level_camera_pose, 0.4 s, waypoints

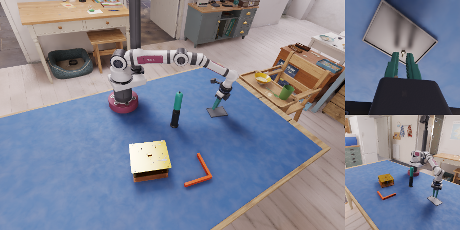R 343 779 887, -9 99 10, -70 0 -71, 12. Camera 812, 8 70 71, 99 -11 0
R586695472491599510430500429012

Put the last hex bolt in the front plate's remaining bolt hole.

R585699472493599508428500431012
